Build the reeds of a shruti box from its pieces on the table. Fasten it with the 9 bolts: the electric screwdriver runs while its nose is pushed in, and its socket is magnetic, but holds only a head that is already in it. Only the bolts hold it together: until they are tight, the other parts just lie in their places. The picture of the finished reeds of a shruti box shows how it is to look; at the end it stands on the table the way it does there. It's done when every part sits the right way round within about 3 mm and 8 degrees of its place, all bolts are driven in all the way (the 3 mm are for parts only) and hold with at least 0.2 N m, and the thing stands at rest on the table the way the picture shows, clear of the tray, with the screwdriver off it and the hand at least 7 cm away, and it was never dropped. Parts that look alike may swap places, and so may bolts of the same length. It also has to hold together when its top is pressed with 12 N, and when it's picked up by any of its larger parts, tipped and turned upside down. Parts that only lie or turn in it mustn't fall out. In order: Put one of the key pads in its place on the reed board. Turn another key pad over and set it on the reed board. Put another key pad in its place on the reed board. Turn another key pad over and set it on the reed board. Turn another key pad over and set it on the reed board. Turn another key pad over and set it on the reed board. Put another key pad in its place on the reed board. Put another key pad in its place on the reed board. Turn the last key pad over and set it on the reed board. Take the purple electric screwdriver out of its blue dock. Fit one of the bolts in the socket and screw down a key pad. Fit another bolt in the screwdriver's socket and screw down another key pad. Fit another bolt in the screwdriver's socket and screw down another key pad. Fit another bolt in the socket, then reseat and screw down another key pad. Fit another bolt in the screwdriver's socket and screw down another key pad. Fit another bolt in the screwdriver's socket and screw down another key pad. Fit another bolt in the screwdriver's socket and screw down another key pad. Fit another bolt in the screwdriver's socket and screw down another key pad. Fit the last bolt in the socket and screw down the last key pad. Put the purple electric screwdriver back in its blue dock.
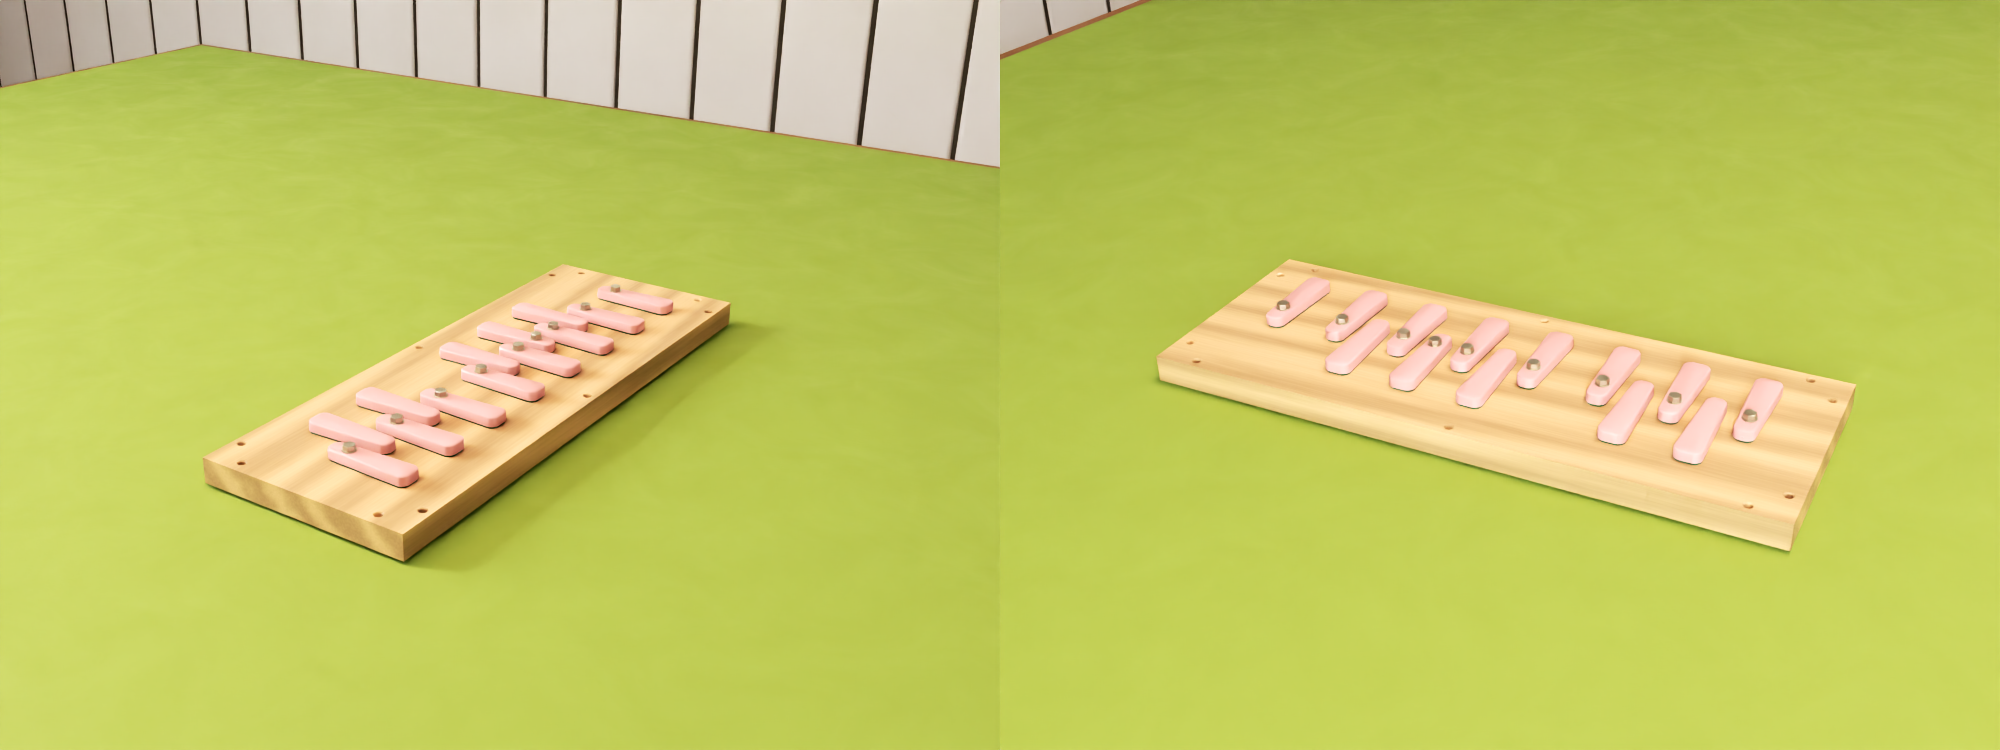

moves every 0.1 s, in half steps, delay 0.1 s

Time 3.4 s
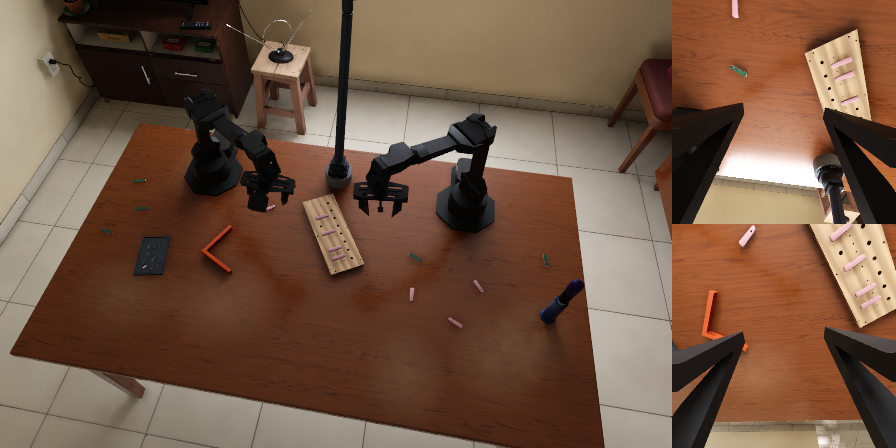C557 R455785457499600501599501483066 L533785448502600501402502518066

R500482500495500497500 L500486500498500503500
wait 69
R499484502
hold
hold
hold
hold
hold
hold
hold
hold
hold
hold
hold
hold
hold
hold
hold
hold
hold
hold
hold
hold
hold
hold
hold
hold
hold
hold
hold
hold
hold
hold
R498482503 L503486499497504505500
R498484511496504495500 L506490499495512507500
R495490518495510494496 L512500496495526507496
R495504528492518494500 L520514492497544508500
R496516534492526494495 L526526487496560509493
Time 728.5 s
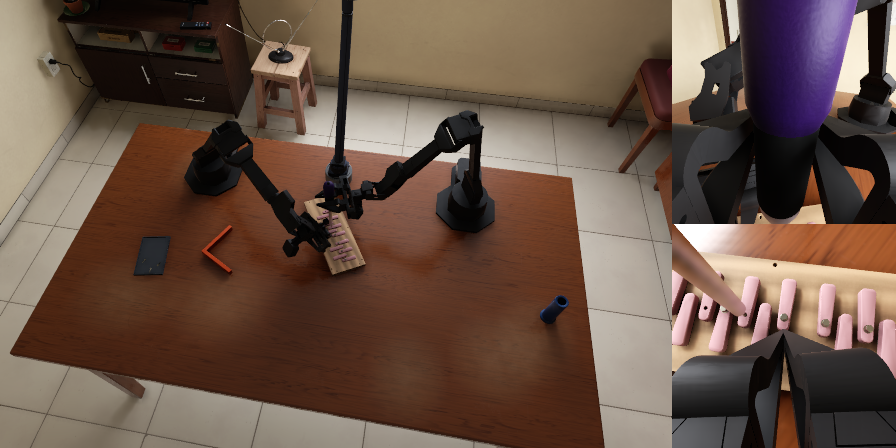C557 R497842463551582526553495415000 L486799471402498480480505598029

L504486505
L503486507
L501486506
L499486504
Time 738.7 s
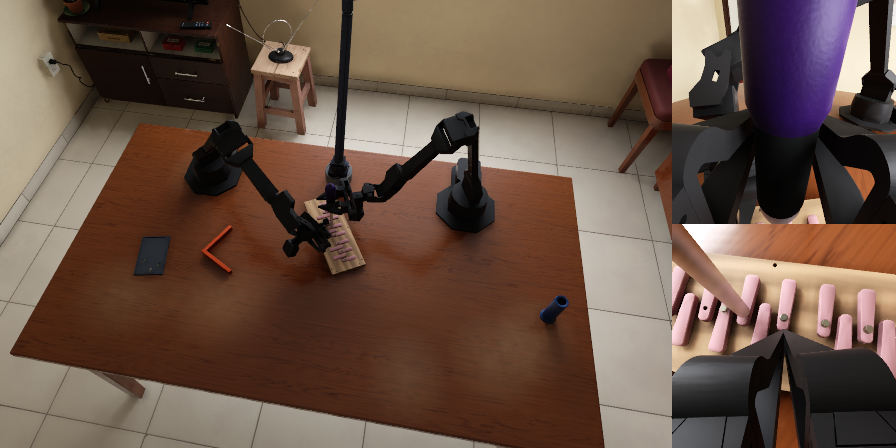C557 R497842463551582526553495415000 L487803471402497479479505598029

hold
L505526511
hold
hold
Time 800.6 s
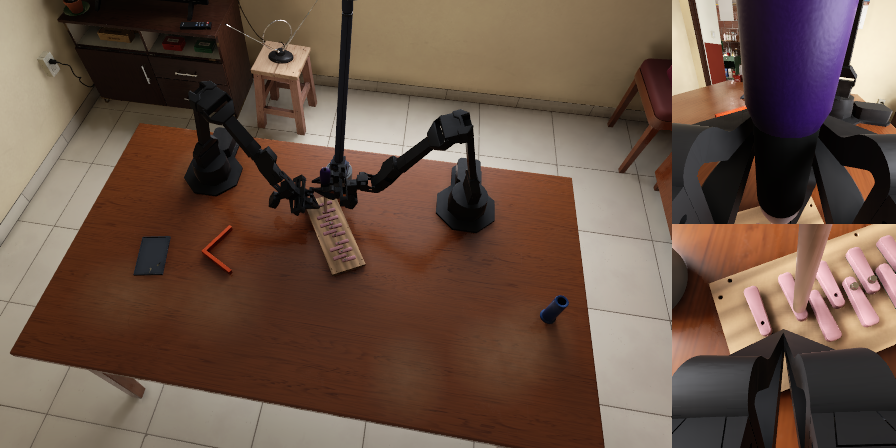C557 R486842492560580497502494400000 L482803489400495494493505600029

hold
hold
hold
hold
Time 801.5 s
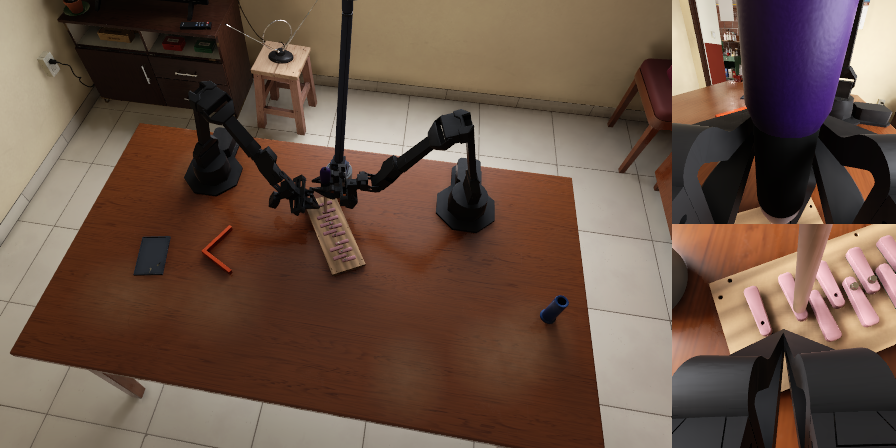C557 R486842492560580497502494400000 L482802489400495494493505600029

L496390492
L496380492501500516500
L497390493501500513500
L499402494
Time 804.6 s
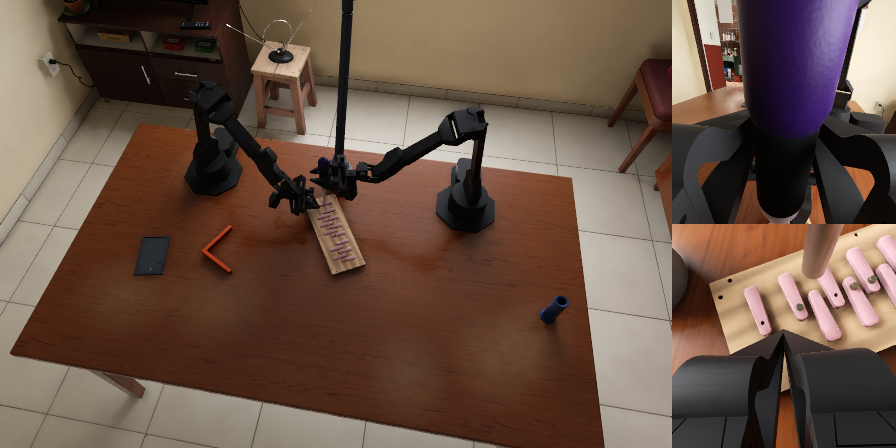C557 R486842492560580497502494400000 L481790489400496494494505600029

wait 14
R495496504500498500500
R495474497499502497500
R494442488493498495500
R491408477486492493500
R486406454471474497500
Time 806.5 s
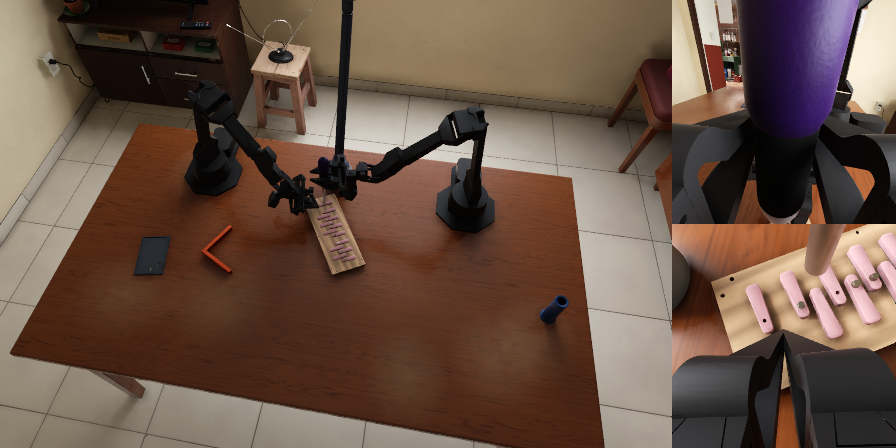C557 R485840493559581497503495400000 L481790489400496494494505600029

R475436430456456501506
R465464413444440508500
R458478403440434510500
R456482402440432512500
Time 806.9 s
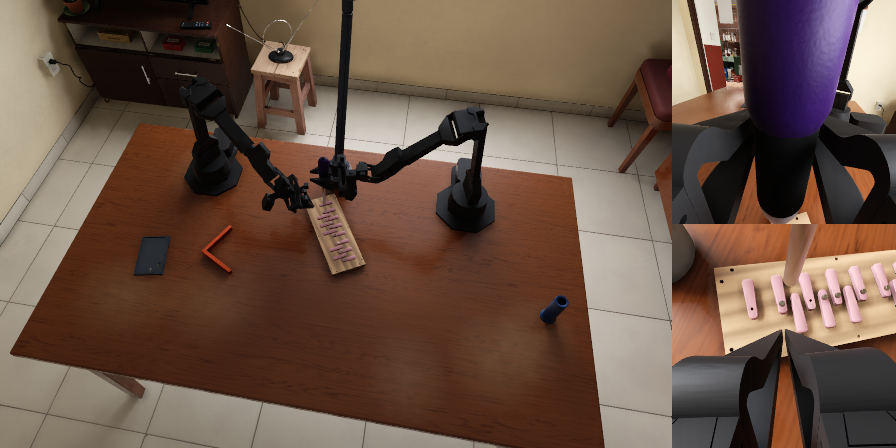C557 R479833484557582494529473408002 L481790489400496494494505600029

R454484405442432514500
R448488406443430516500
R443488407443430516500
R437488408444430518500
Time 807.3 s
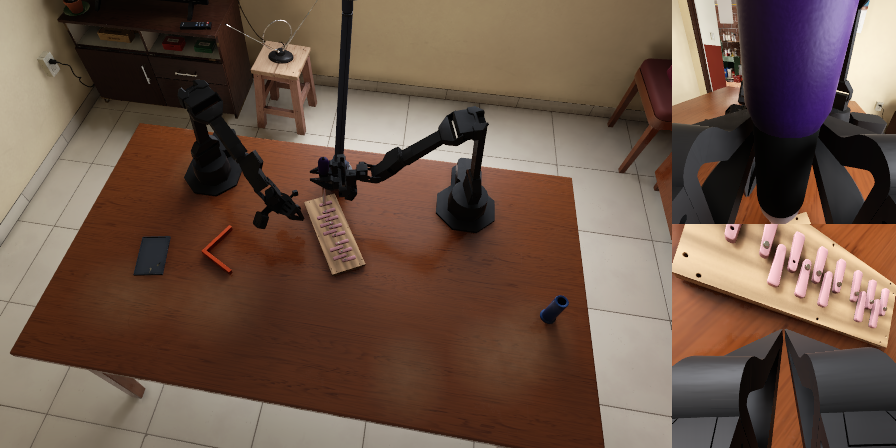C557 R471833471553585491565453440002 L481790489400496494494505600029

R430488411448430520505
R426488413449428521500
R421488414451428522500
R417488416453426523500
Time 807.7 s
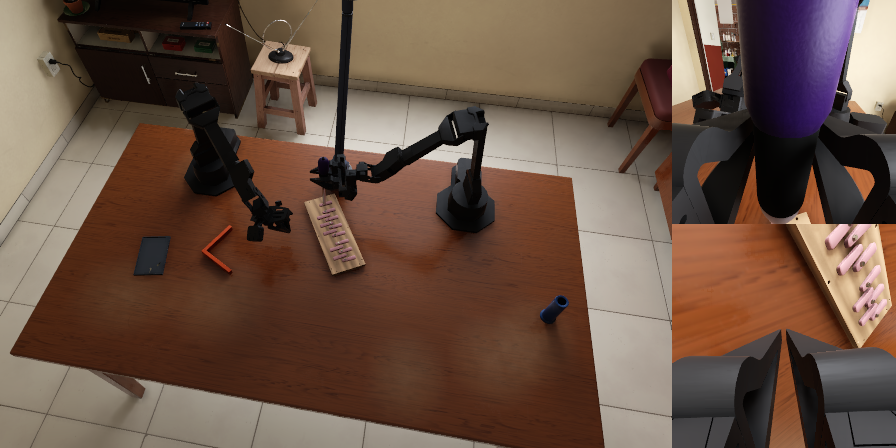C557 R459834459547587487586452487004 L481790489400496494494505600029

R413488418454426524500
R410488423456426525500
R405488427457424527504
R399488431461424529500
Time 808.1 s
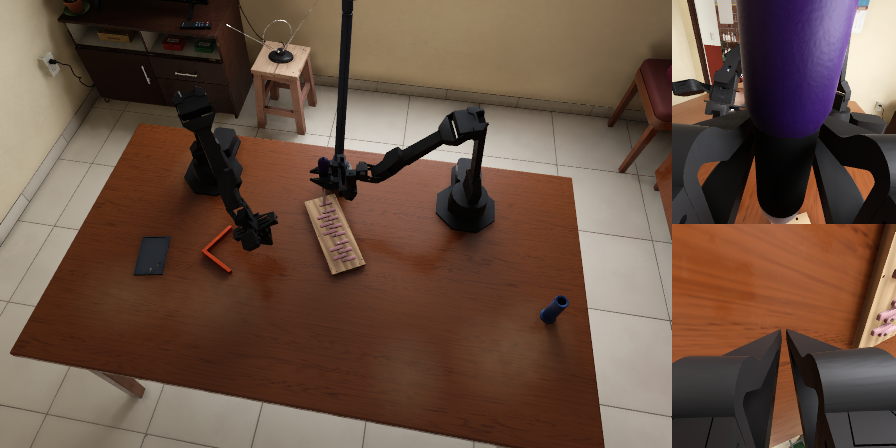C557 R445834448540590485587467536004 L481790489400496494494505600029

R396488436462422530500
R392488438465422529500
R387490442468420529500
R382490446471420531500
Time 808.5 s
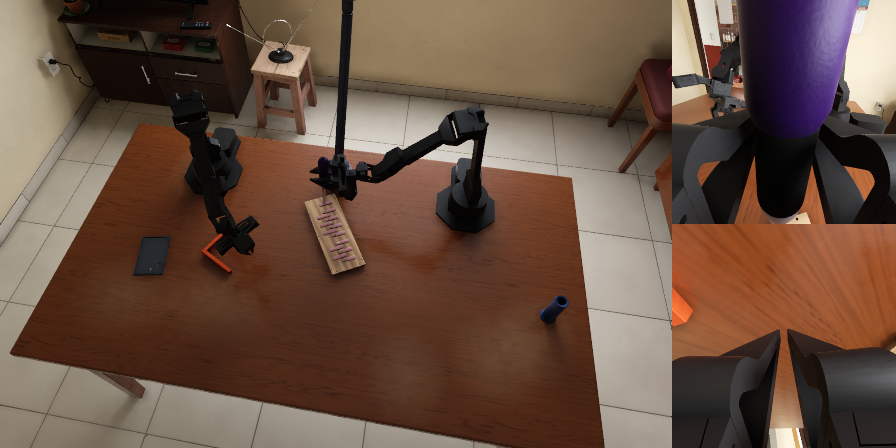C557 R429835440532593484564491576006 L481789489400496494494505600029

R376490451474420531503
R373488459476420532500
R368484465478418531500
R366484473483418532500
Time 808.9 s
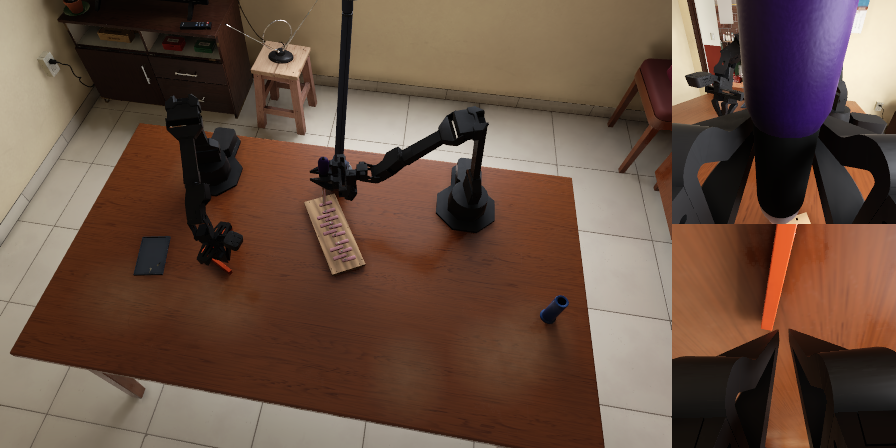C557 R409836435523596485522510597008 L481789489400496494494505600029

R362484478486418531500
R359484486490416529500
R359480490492416529500
R357480496495416528500
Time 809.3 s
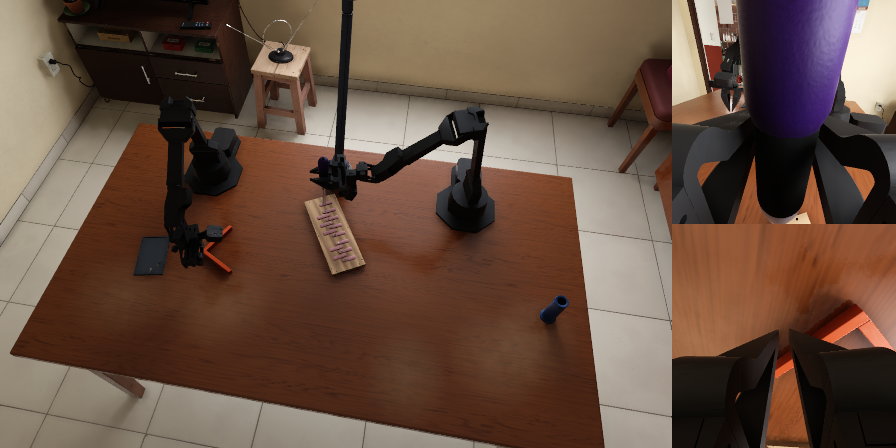C557 R388835433513598488470515594008 L481789489400496494494505600029

R355480502498416528505
R355482510502414526500
R357484518506416523500
R379502521506430519497
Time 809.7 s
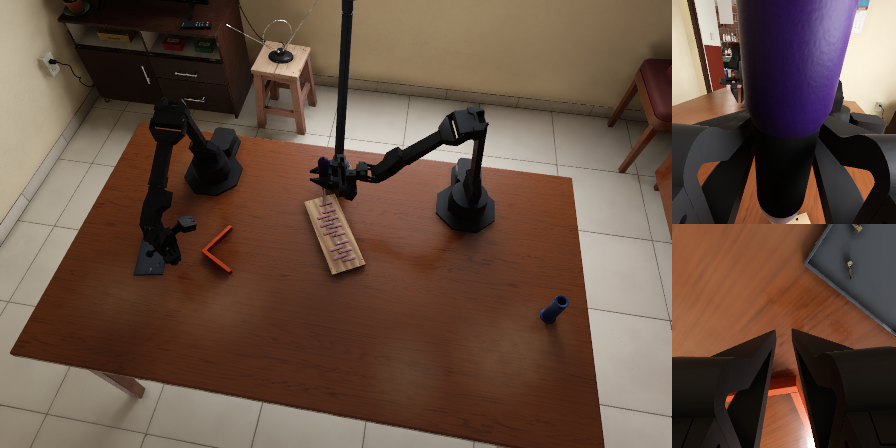C557 R366835435504600493427507568013 L481789489400496494494505600029

R410530521505450513500
R448544513504470508500
R474546506
R489536502
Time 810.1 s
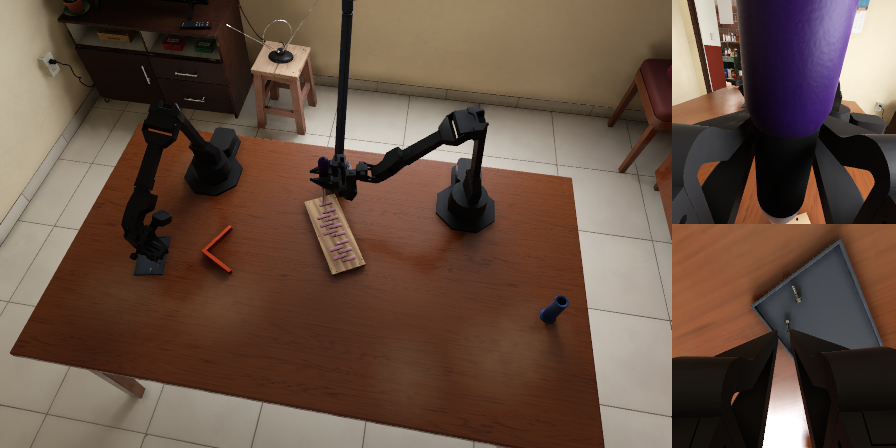C557 R353840439498600498411499545010 L481789489400496494494505600029

R493524500
R494512498
R494504498497500501500
hold
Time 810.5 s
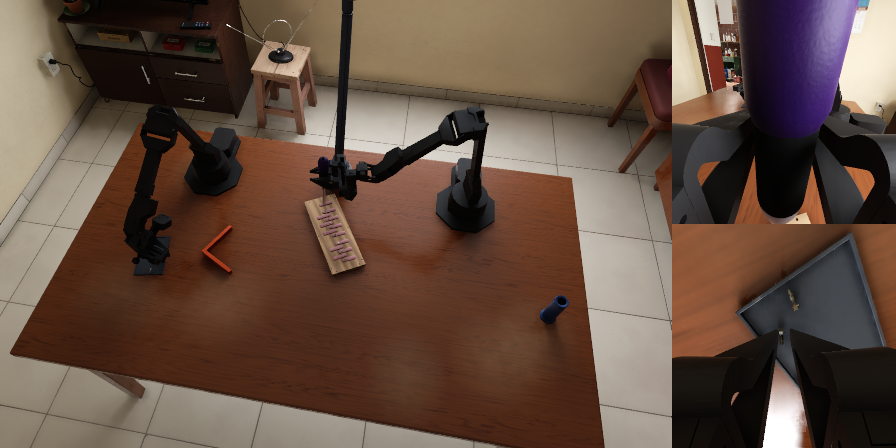C557 R353844439498600498410499543010 L481789489400496494494505600029

hold
hold
hold
hold
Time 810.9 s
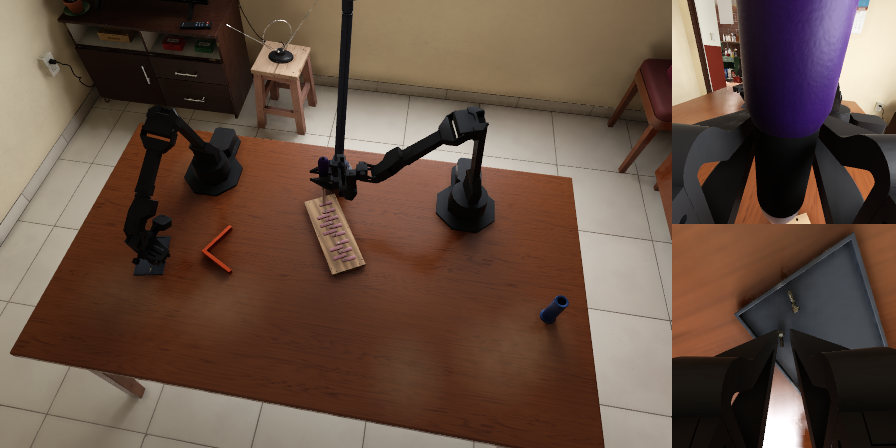C557 R352845439498600498410499543010 L481789489400496494494505600029

hold
hold
hold
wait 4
R497496498
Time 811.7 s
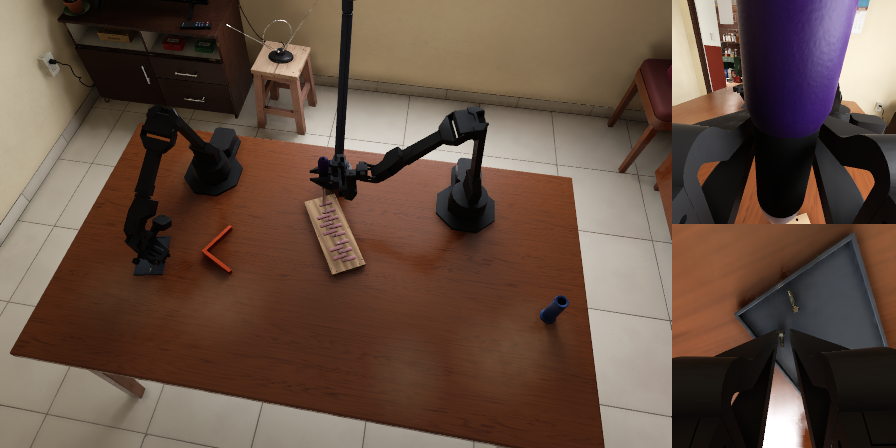C557 R352845439498600498410499543010 L481789489400496494494505600029

R498498499
R503500499
R506502499
R507496500
R506490502
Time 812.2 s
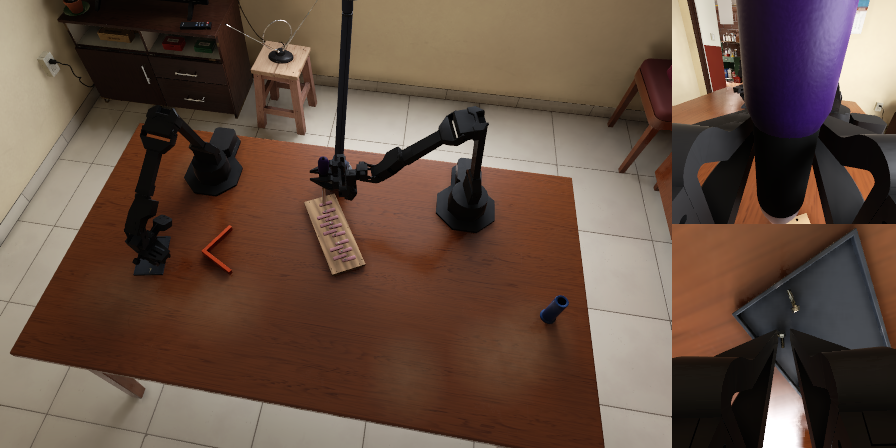C557 R353846439498600498410499543010 L481789489400496494494505600029

R508484503
R505478503
R504476501
hold
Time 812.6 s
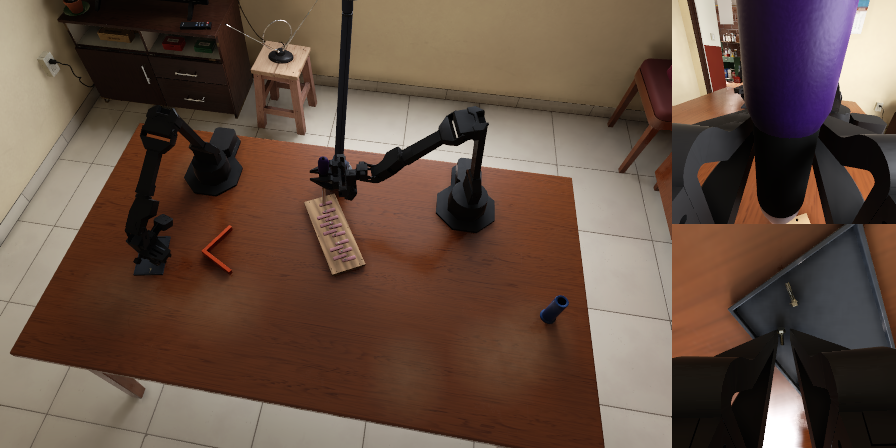C557 R353846441498600500410499544010 L481789489400496494494505600029

R503476495
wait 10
R501478491
R500480486
R500484478
R499486473
R499490470
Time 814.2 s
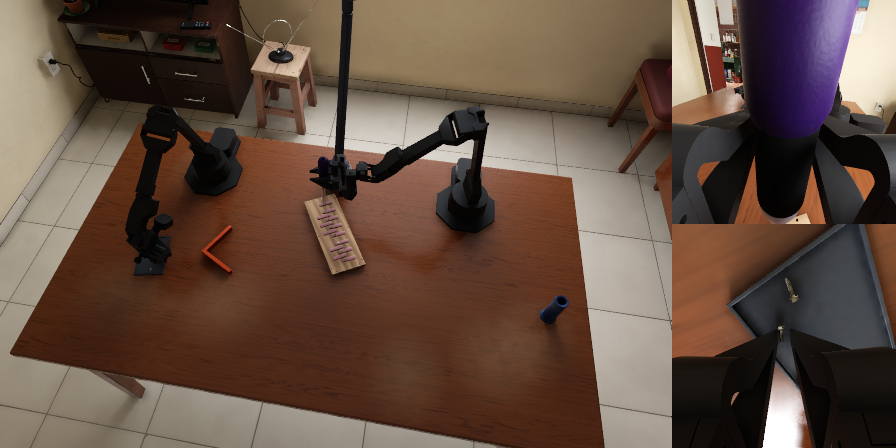C557 R353846441498600499410499544010 L481789489400495494494505600029

hold
R501492481
R501492481
hold
